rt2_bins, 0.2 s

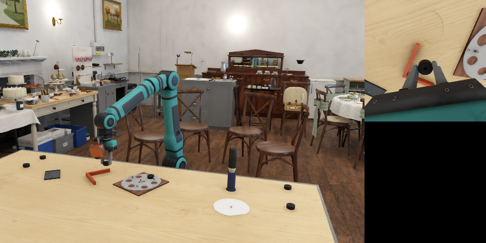R 479 -433 76, 0 0 -100, 45 89 0, 35. Base. Camera 2100 -322 671, -96 17 -23, 18 98 2

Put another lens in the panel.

0 153 154 127 128 128 138 182 128 128 128
